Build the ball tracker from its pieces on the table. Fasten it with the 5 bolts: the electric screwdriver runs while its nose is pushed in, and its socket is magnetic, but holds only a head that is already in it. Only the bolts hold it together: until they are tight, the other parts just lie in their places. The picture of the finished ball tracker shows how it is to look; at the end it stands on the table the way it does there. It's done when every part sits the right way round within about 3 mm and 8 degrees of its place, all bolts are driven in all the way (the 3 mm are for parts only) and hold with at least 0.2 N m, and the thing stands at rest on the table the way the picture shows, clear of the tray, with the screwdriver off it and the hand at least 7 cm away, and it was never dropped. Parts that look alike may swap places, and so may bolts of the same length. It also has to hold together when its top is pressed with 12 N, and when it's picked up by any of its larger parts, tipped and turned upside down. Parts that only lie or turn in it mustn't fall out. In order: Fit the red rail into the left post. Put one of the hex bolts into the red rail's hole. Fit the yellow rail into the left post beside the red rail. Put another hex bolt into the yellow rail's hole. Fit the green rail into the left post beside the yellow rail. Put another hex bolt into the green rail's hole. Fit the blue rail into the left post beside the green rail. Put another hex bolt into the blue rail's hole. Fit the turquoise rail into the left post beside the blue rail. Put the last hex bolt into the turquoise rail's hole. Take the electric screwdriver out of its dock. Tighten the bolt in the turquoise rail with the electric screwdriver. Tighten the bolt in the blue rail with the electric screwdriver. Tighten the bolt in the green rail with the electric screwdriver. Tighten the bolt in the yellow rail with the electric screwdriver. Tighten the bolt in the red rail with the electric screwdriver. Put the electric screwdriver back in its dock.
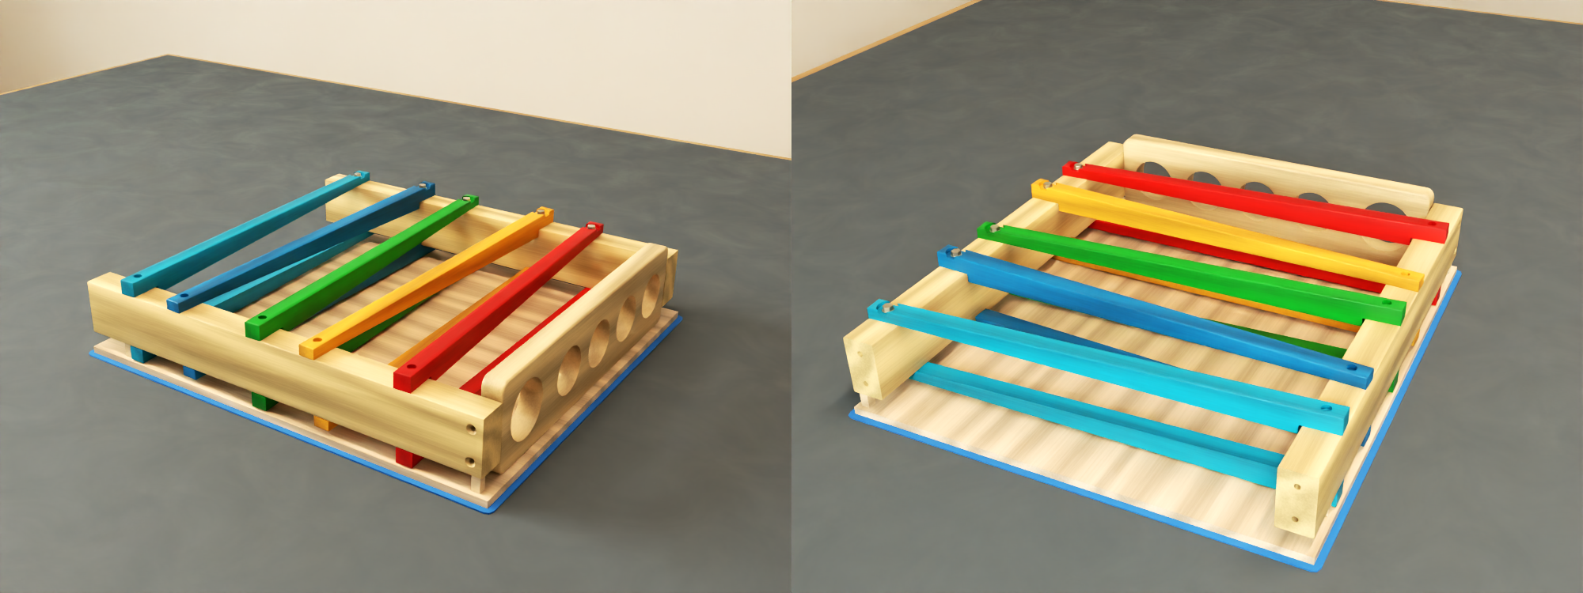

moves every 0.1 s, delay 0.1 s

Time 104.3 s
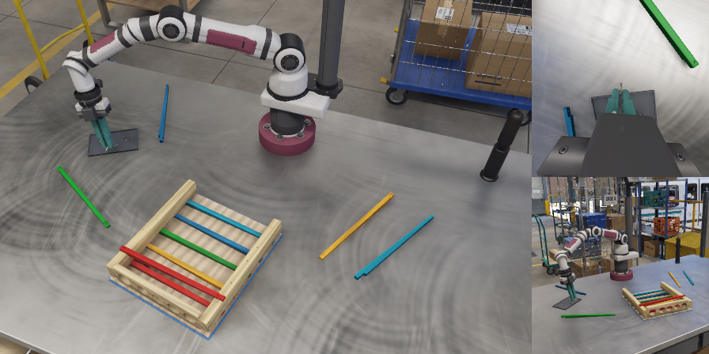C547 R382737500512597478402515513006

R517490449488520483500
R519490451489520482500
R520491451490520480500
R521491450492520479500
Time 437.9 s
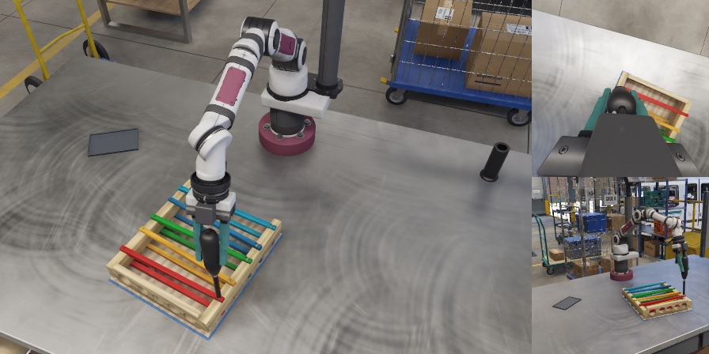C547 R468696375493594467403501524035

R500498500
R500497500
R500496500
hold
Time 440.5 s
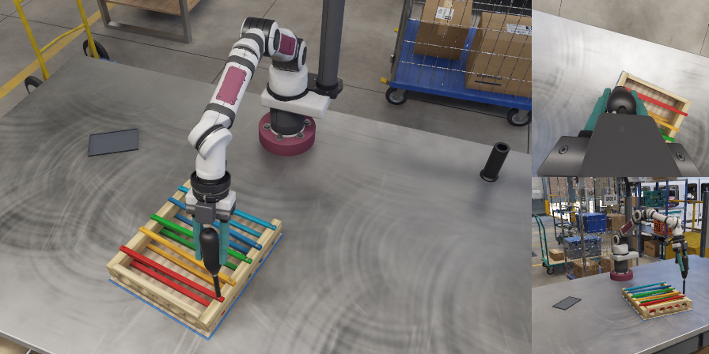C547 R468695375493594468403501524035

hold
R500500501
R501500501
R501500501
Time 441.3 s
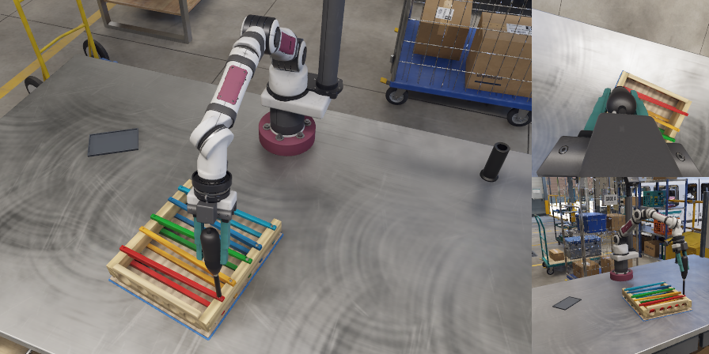C547 R468696375493594467403501524035

R500502501
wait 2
R500502500
hold
R500503501
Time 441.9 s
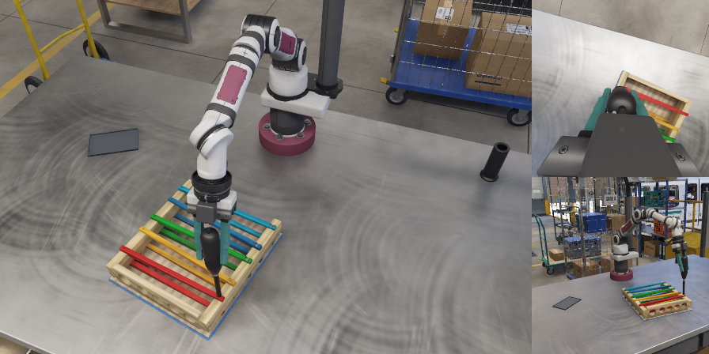C547 R468696375493594467403501524035

hold
R500503500
hold
hold
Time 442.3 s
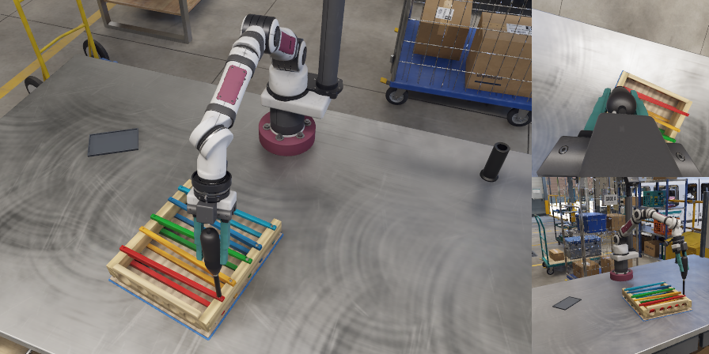C547 R468696375493594467403501524035

hold
R501503501
hold
hold
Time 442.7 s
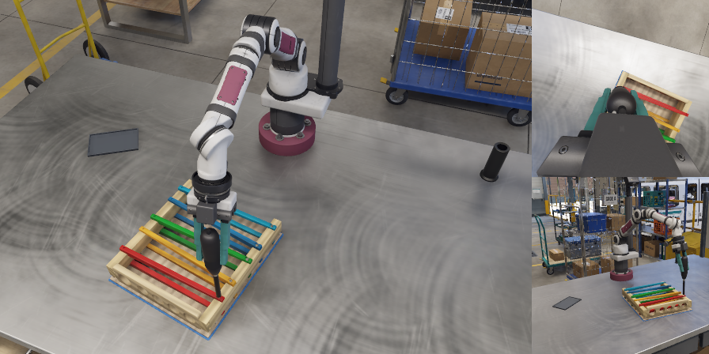C547 R468696375493594467403501524035

hold
hold
hold
hold
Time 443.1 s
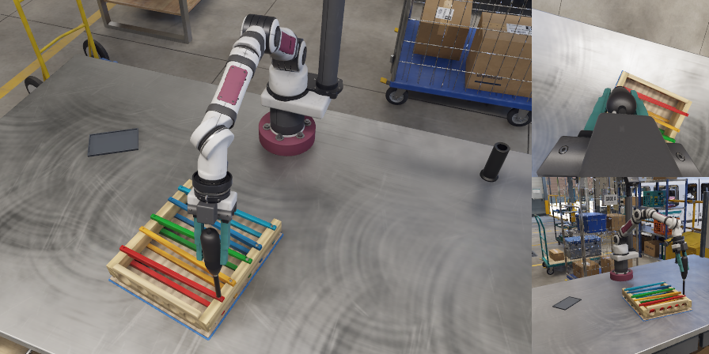C547 R468696375492594467403501524035

hold
hold
hold
R500501500
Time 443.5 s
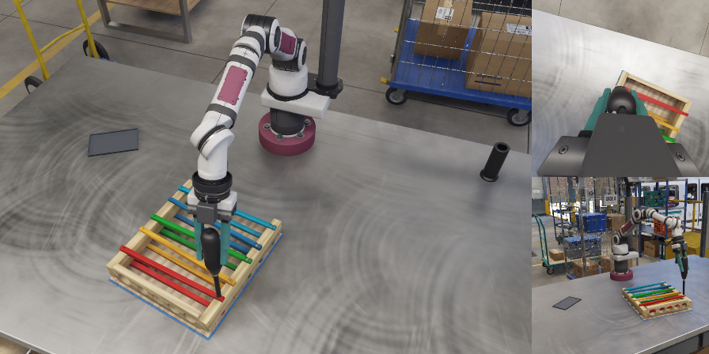C547 R468696375493594467403501524035

R500498501
R500496501
R500495500
R500494500
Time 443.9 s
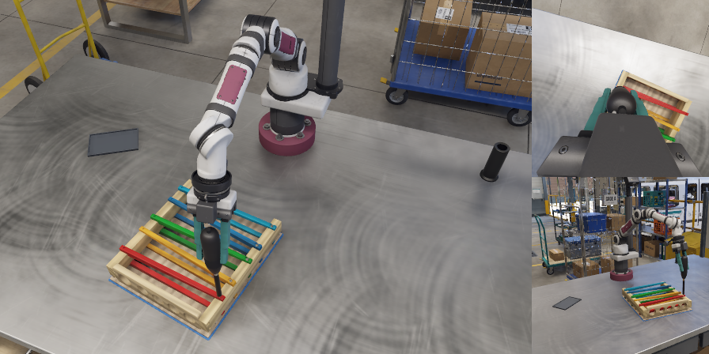C547 R468695376493594468403501524035

hold
hold
hold
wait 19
R500499499
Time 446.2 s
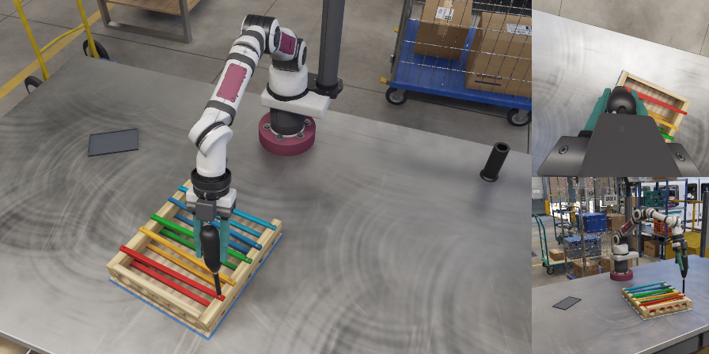C547 R468694376493594468403501524035

R500500499
R500501500
R500501500
R500501500
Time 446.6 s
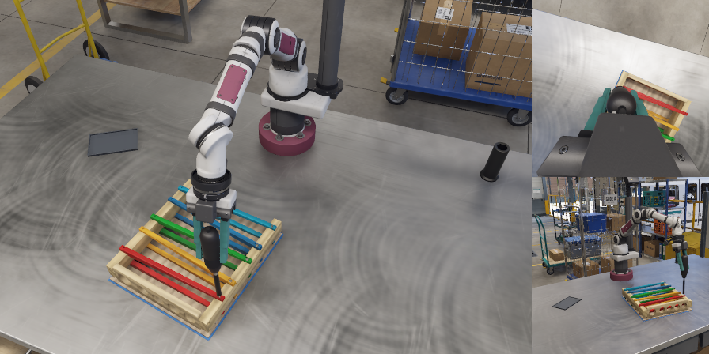C547 R468695375493594468403501524035

hold
R500500500
R500501500
hold
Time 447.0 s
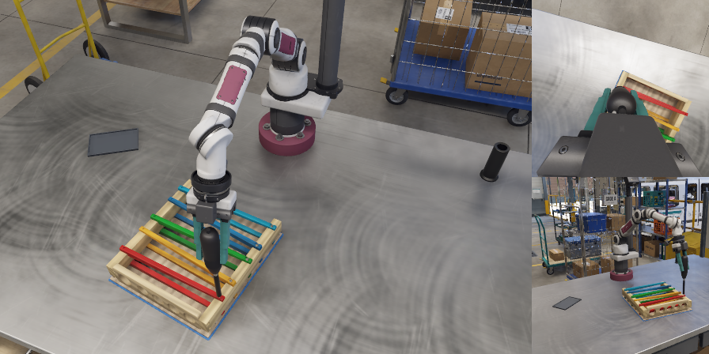C547 R468695375493594468403501524035

R500501501
hold
R500501501
R500502500
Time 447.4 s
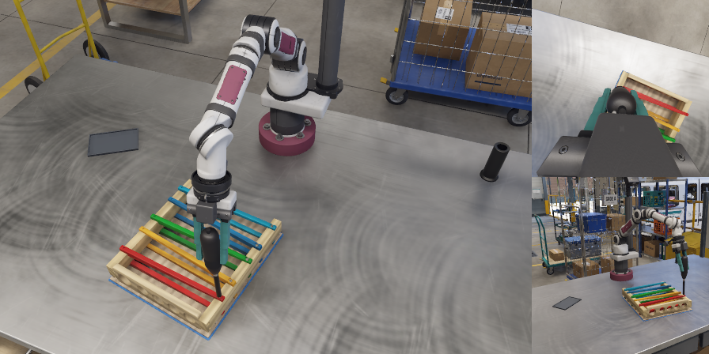C547 R468696375493594467403501524035

hold
R501502500
hold
R500503500
R500503500
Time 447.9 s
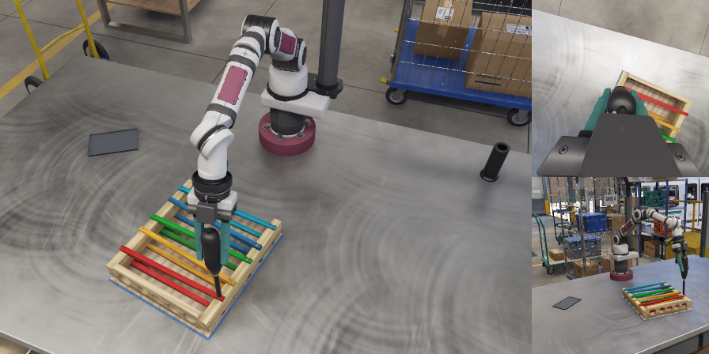C547 R468696375493594467403501524035

R500503500
hold
hold
hold
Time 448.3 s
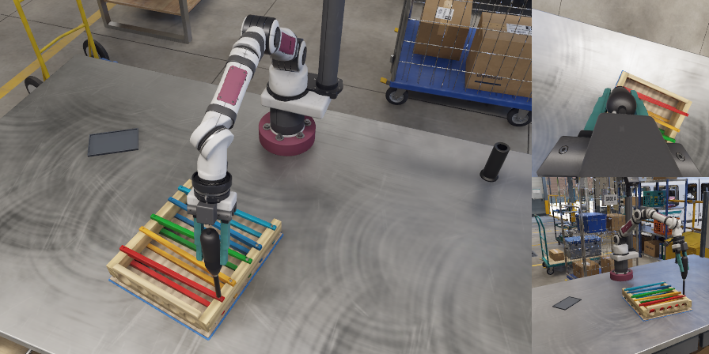C547 R468696375493594467403501524035

R501503501
R501504501
hold
hold
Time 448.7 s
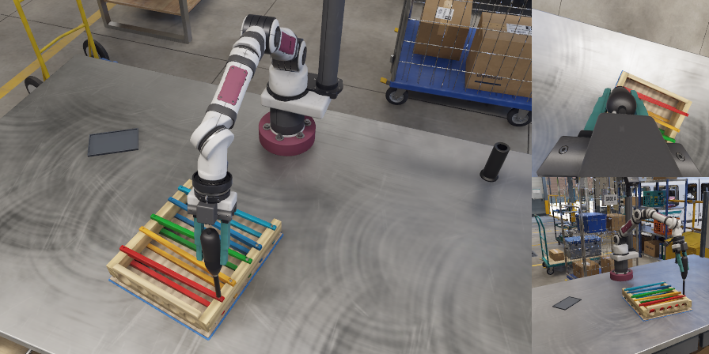C547 R468696375492594467403501524035

hold
R501503500
hold
hold
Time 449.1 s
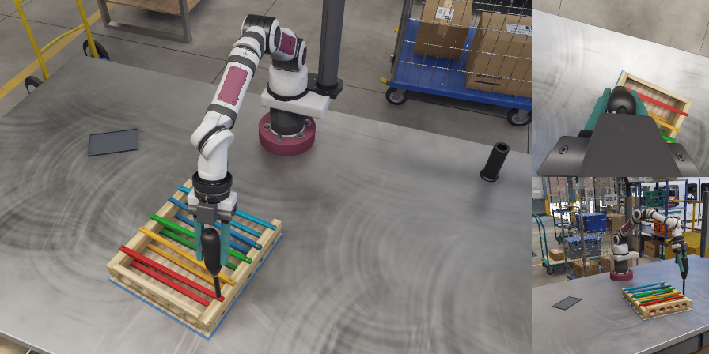C547 R468696375492594467403501524035

hold
hold
hold
hold
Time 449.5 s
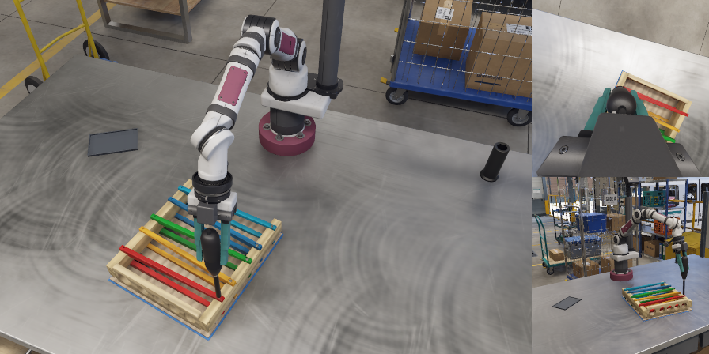C547 R468696375492594467403501524035

R501501501
R501500501
R500498500
R500496500
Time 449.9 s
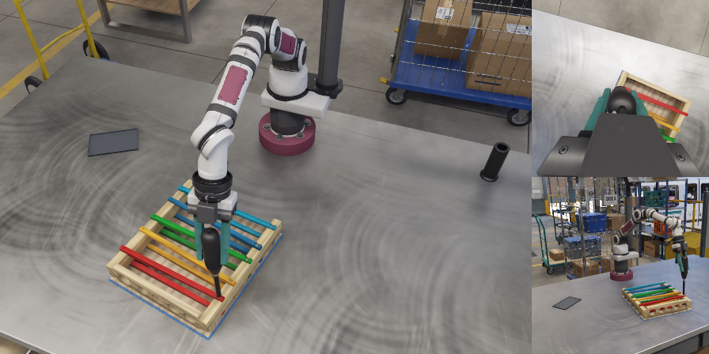C547 R468696375492594467403501524035

R500494500
R501494500
hold
hold
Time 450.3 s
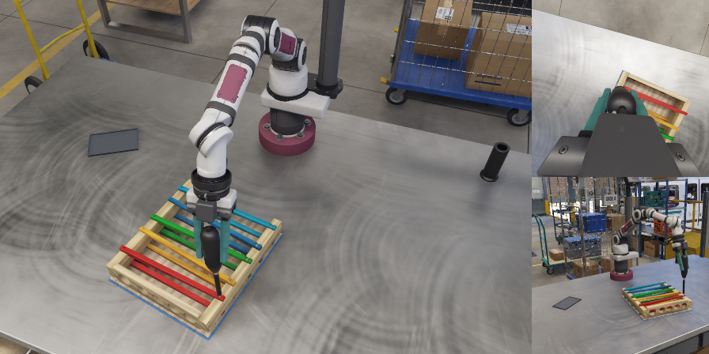C547 R469694375493594468403501524035

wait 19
R500500500
hold
R500501500
hold
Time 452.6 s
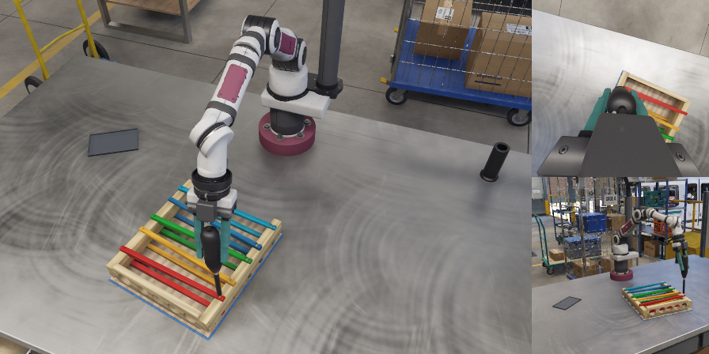C547 R469694375493594468403501524035

R499501500
R499501500
R500501500
hold
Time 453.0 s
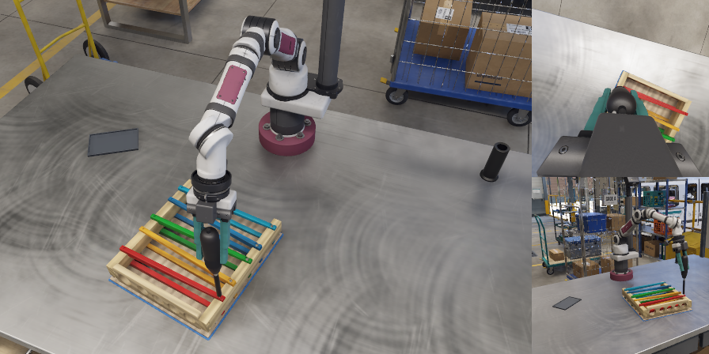C547 R468695375493594468403501524035

R500500500
R500501501
hold
R500501501
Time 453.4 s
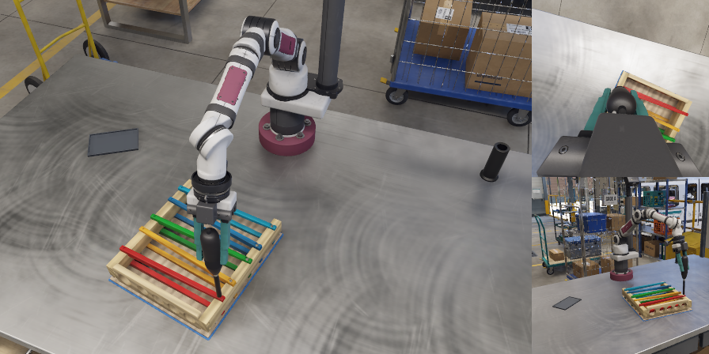C547 R468696375493594467403501524035

R500502500
hold
hold
R500502500
hold
R500503500
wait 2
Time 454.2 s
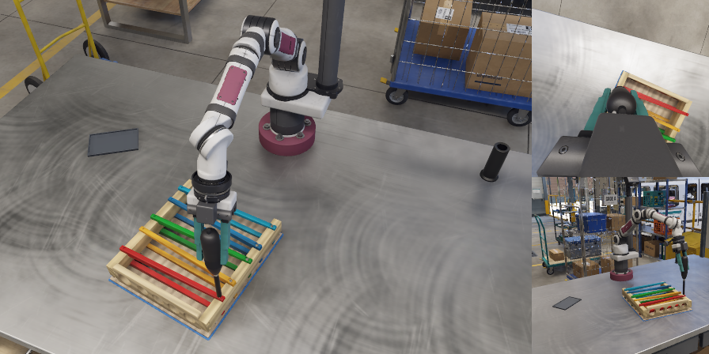C547 R468696375493594467403501524035

hold
R500503500
hold
hold
R500503500
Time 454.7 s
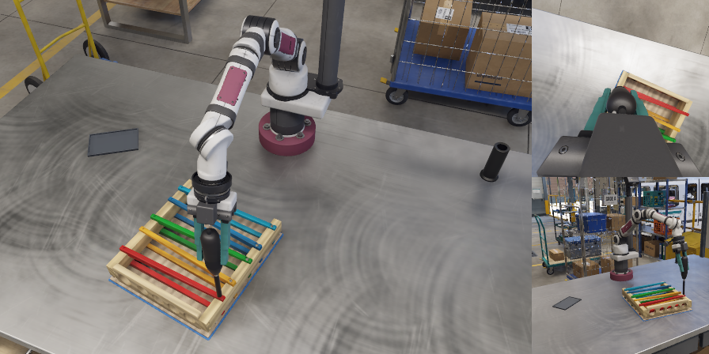C547 R468696375493594468403501524035

hold
hold
hold
hold
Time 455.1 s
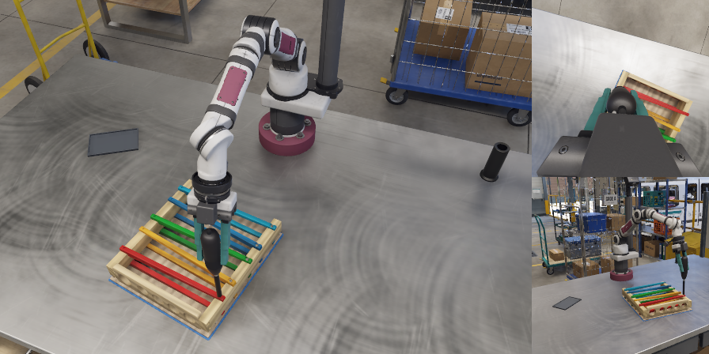C547 R468696375493594468403501524035

hold
hold
hold
hold
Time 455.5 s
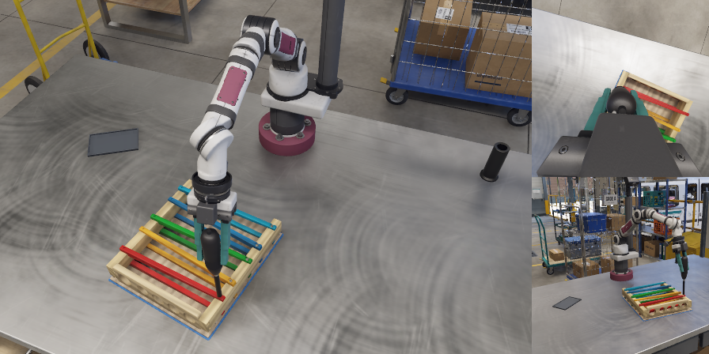C547 R468696375493594468403501524035

hold
hold
R500500500
R500498500
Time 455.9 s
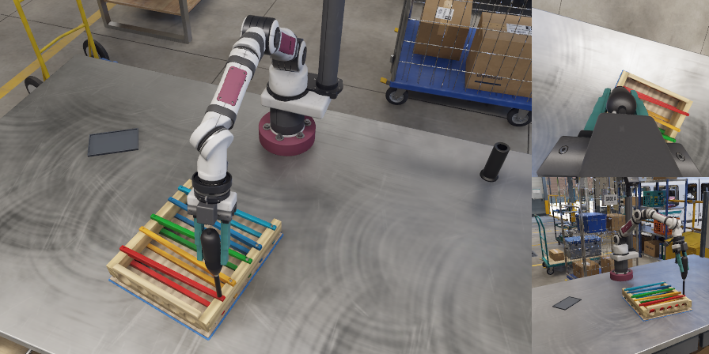C547 R468696375493594468403501524035

R500496500
R500494500
R500493500
R500495500
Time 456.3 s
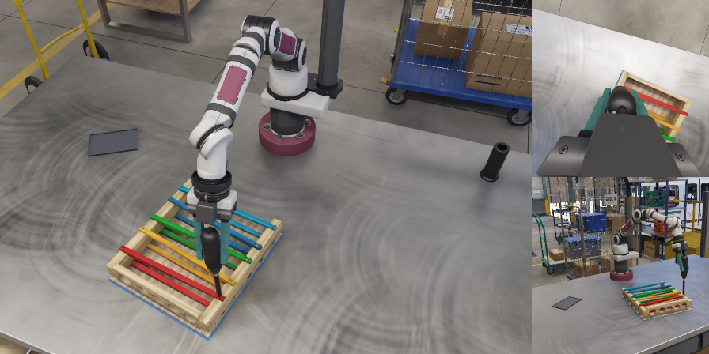C547 R468695375493594468403501524035

hold
R500498500
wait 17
R500500500
R500501500
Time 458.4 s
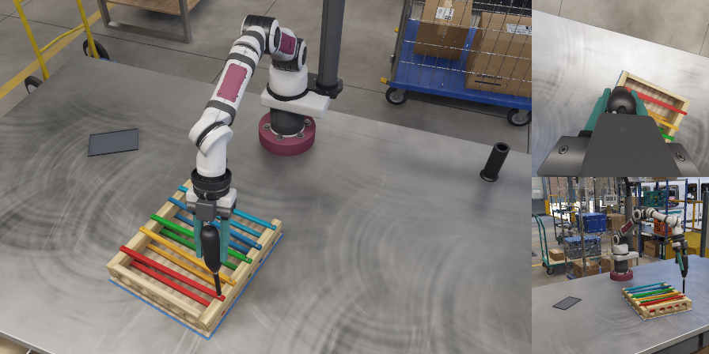C547 R468694375493594468403501524035

R500502500
R500502500
R500502500
R500502500
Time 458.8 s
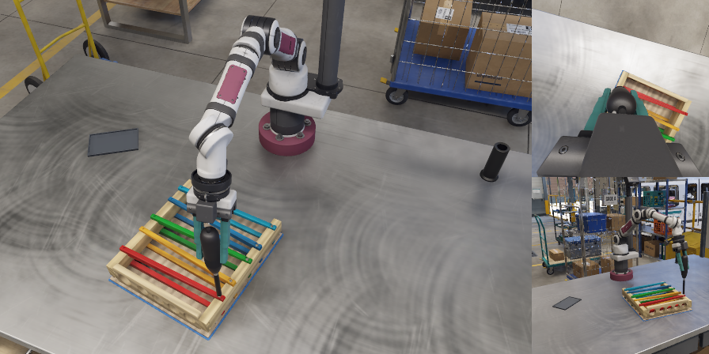C547 R468695375493594468403501524035

hold
R500501500
R500500500
R500501500
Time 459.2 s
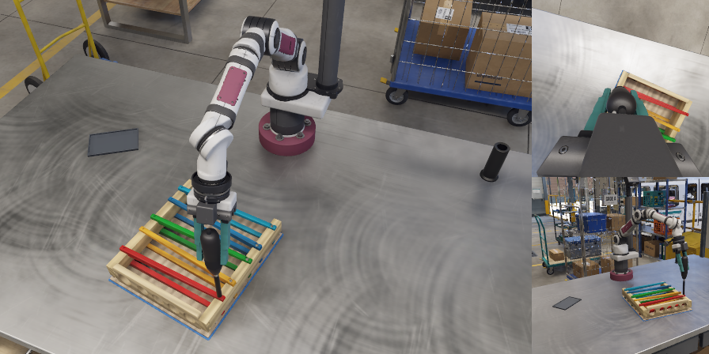C547 R468696375493594468403501524035

hold
R500502500
hold
R500502500
hold
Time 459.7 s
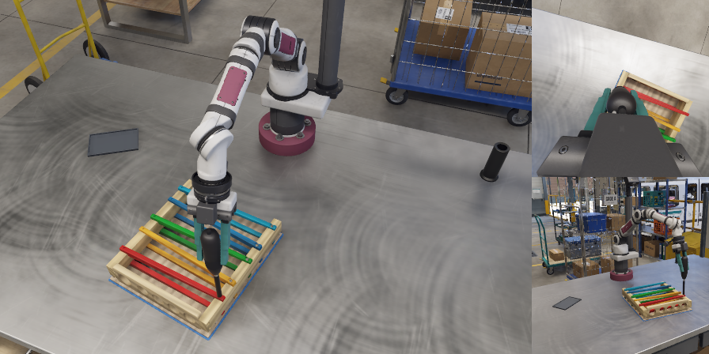C547 R468696375493594468403501524035

R500502500
hold
R500503500
hold
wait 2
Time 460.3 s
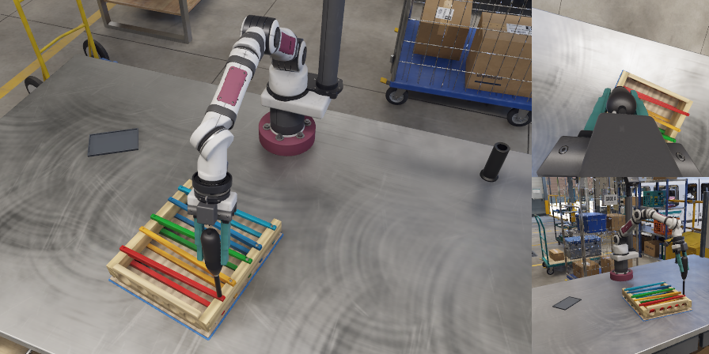C547 R468696375493594468403501524035

R500503500
hold
R500503500
hold
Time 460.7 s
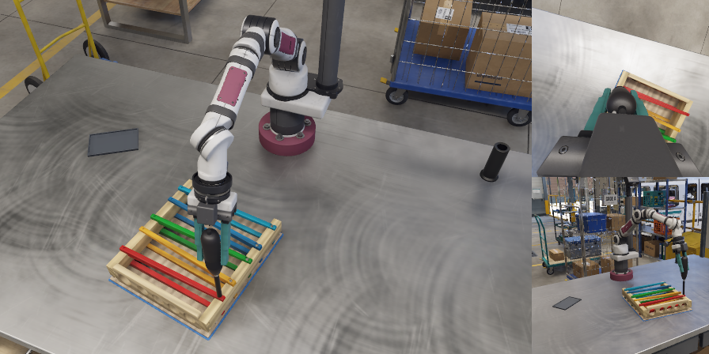C547 R468697375493594467403501524035

hold
R500503499
hold
R500503500
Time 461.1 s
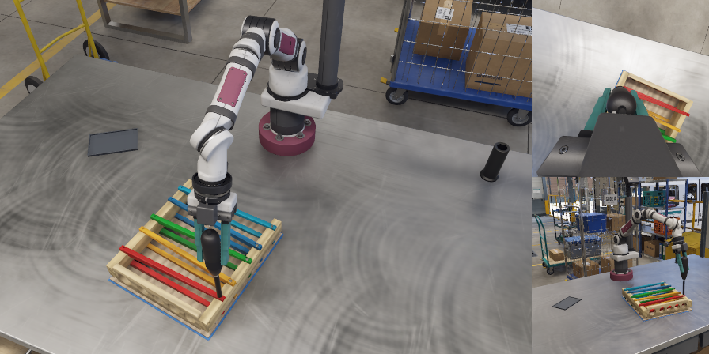C547 R468697375493594468403501524035

R500503500
hold
R500503500
hold
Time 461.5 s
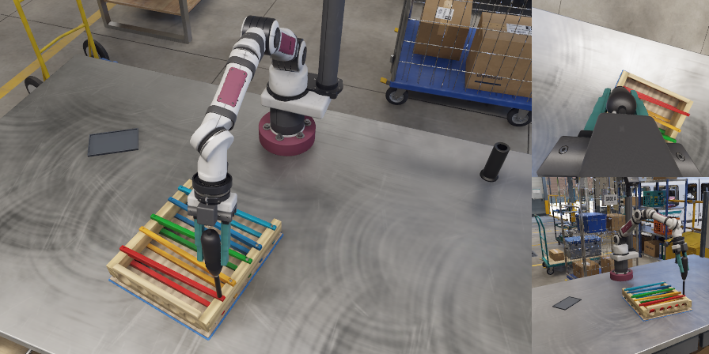C547 R468697375493594468403501524035

R500503500
hold
hold
R500503500
